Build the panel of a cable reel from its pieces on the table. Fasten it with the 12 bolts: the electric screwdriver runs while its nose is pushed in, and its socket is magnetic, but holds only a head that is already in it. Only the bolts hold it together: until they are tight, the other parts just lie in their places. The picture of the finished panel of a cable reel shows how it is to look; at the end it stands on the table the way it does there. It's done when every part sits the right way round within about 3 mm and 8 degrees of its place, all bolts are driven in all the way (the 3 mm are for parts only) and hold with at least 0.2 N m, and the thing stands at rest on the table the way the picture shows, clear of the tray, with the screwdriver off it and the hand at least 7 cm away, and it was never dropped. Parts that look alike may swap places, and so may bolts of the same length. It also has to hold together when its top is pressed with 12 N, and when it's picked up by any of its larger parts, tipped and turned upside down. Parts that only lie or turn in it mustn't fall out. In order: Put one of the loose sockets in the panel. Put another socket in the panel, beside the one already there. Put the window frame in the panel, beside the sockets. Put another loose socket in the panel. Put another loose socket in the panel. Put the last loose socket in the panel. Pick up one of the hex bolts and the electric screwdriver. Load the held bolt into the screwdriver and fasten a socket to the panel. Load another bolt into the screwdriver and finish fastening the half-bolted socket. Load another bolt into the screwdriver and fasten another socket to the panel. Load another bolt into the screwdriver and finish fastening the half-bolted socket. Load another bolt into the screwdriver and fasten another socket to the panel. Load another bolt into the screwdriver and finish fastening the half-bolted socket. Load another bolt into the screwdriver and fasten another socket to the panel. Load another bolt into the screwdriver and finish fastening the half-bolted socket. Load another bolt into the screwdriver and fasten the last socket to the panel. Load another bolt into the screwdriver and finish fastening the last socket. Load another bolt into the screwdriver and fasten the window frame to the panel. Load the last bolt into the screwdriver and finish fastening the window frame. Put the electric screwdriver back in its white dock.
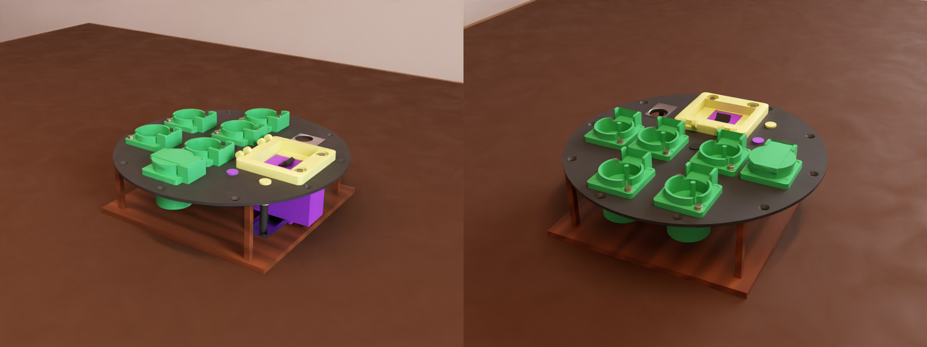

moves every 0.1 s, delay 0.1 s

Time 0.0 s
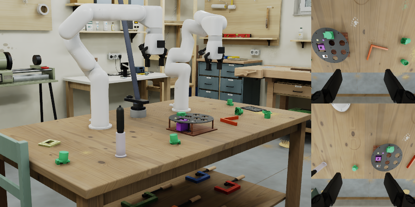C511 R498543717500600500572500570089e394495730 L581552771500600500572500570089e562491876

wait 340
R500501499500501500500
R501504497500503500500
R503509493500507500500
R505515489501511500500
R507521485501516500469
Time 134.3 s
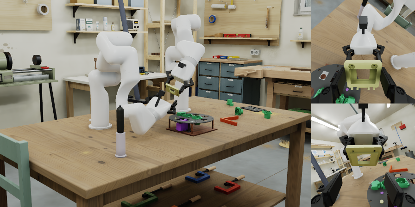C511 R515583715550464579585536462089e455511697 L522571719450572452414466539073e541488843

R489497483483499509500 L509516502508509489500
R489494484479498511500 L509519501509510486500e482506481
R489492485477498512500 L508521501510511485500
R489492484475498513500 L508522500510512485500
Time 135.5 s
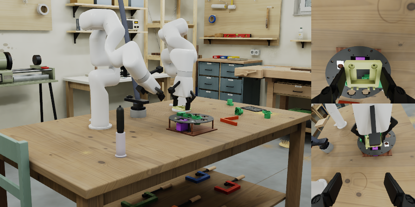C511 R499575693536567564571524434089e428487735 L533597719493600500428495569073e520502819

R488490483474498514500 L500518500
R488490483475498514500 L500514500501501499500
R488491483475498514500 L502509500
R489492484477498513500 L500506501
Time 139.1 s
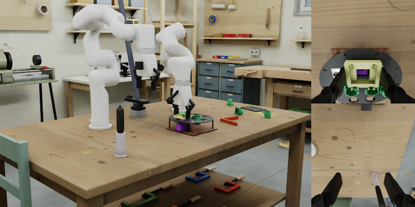C511 R489566677500600500570500429089e416488754 L534607719500600505431496572073e517507815

L500505499499500500500
L500503500
L500503501
L500502499
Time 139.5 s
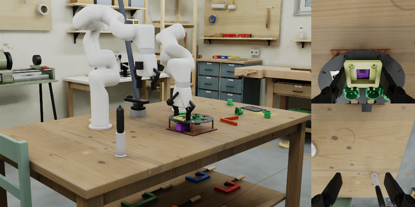C511 R489566677500600500570500429089e416488754 L534609719500600504431497572073e517507814

L500502498
L500501498
hold
L499501498
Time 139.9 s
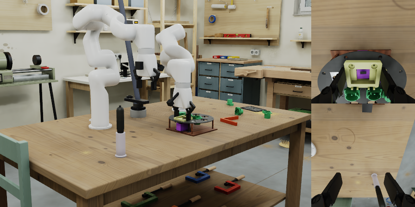C511 R489566677500600500570500429089e416488754 L535609719500600504431497572073e517508814

hold
L500502498498500500500
L500502499497500500500
L500502500497500500500
hold
L500501500499500501500
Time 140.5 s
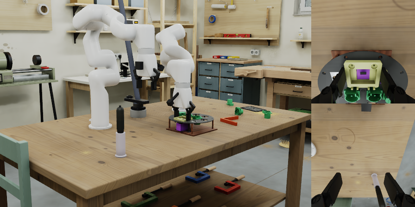C511 R489566677500600500570500429089e416488754 L535610719500600501431499572073e517507815

L500501501
hold
L500501501500500500500
hold
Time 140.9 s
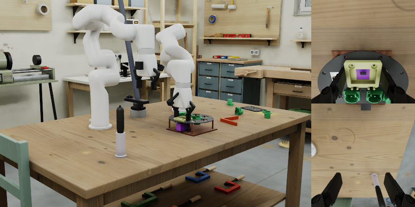C511 R489566677500600500570500429089e416488754 L535610719499600500431500572073e517506815

hold
hold
hold
L500501500
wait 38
L500501500500500500514
L500501500500500500507
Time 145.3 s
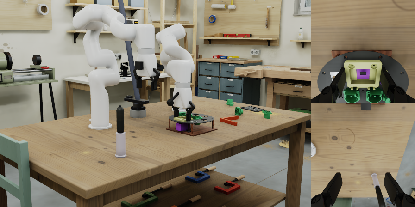C511 R489566677500600500570500429089e416488754 L535610719500600500431500572073e517506815

hold
hold
hold
hold
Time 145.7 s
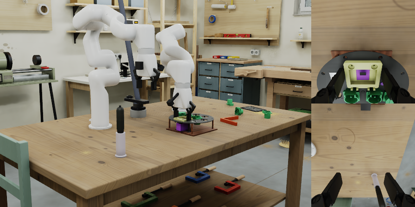C511 R489566677500600500570500429089e416488754 L535610719500600500431500572080e517506815

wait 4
L500499500
L500496500e497500502
L500491500
L500486501
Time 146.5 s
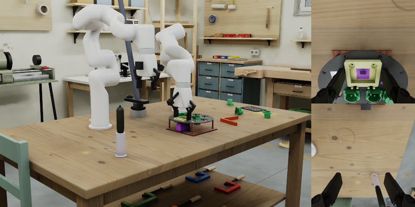C511 R489566677500600500570500429089e416488754 L535609719499600500431500572080e517506815

L502481502
L506480506500500501500
L512483512499500501500
L518488519499500501500
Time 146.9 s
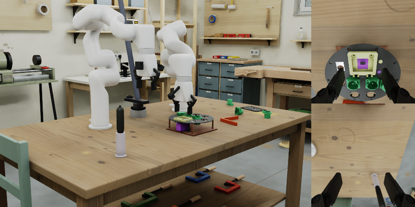C511 R489566677500600500570500429089e416488754 L537601721499600499431500572080e519503819

L521493525498500502478
L527498531498499503500e518482524
L529501532498500503500
L530504534498500503500
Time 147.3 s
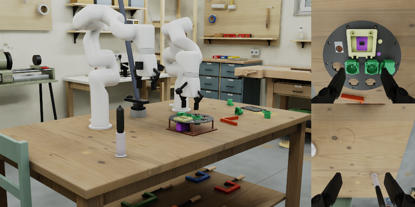C511 R489566677500600500570500429089e416488754 L546599732495600496431500572073e526495828

L531504533498500502500
L531503533498500502500
L530502532497499503500
L530502533497499503500
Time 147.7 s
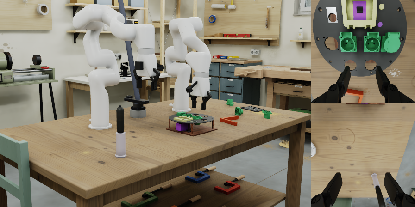C511 R489566677500600500570500429089e416488754 L560600746492599492431500572058e538489839

L530503534498500502500
L529502533498500502500
L531502534498499503500e533503537
L530503533498500503500
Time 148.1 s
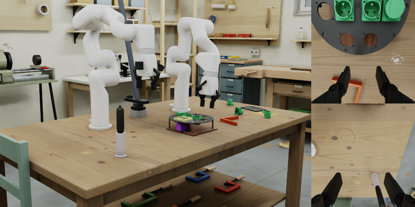C511 R489566677500600500570500429089e416488754 L573601761488599488430500571058e553488853

L530505534498500503500
L529504534497500503500
L530504534497499503500
L530504534498500502500
